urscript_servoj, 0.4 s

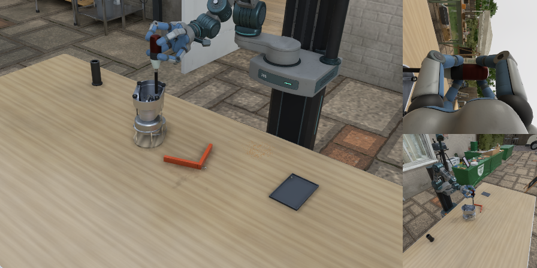R joints 84 -93 22 116 17 -46 57, 685 -140 366, 100 -4 -1, -2 -70 71, 47, tips 0 -32 156, 31 0 156, 0 34 155, -33 0 156. Torso joints 573. Base. Camera 1651 741 888, -68 -49 -54, -60 80 3
servoj([1.4600, -1.6223, 0.3801, 2.0267, 0.2913, -0.8052, 0.9943])
rq_move(180)
set_thumb([0.000, -0.032, 0.156])
set_index([0.031, 0.000, 0.156])
set_middle([0.000, 0.034, 0.155])
set_ring([-0.033, 0.000, 0.156])
set_torso([0.573])
set_base([0.000, 0.000, 0.0000])

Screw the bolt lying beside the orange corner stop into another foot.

servoj([1.4600, -1.6216, 0.3999, 2.0312, 0.2999, -0.8290, 1.0045])
rq_move(204)
set_thumb([-0.001, -0.008, 0.145])
set_index([-0.001, -0.011, 0.139])
set_middle([-0.005, 0.006, 0.142])
set_ring([0.006, -0.010, 0.133])
set_base([0.000, 0.000, -0.0004])
